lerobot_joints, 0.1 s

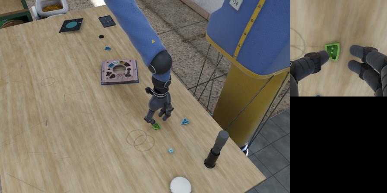R joints 99 11 -126 121 -56 -10 3, 523 24 811, 0 0 -100, -98 -20 0, 34, tips 0 -28 175, 15 28 177, -15 28 177. Torso joints 747. Base. Camera 876 565 1696, -31 -59 -75, -89 45 1
{"j1.pos": 98.5, "j2.pos": 10.7, "j3.pos": -126.3, "j4.pos": 121.1, "j5.pos": -55.6, "j6.pos": -9.9, "j7.pos": 2.9, "grip.pos": 22, "thumb_x.pos": 0.0, "thumb_y.pos": -28.4, "thumb_z.pos": 175.4, "index_x.pos": 15.2, "index_y.pos": 28.3, "index_z.pos": 177.2, "middle_x.pos": -15.2, "middle_y.pos": 28.3, "middle_z.pos": 177.1, "t1.pos": 746.9, "forward.pos": 0.0, "left.pos": 0.0, "turn_left.pos": 0.0}

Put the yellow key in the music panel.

{"j1.pos": 98.3, "j2.pos": 10.5, "j3.pos": -126.3, "j4.pos": 120.5, "j5.pos": -55.8, "j6.pos": -10.0, "j7.pos": 3.4, "grip.pos": 0, "thumb_x.pos": 0.0, "thumb_y.pos": -6.7, "thumb_z.pos": 167.4, "index_x.pos": 15.2, "index_y.pos": 10.1, "index_z.pos": 172.2, "middle_x.pos": -15.2, "middle_y.pos": 10.7, "middle_z.pos": 172.0, "t1.pos": 746.9, "forward.pos": 0.0, "left.pos": 0.1, "turn_left.pos": 0.0}
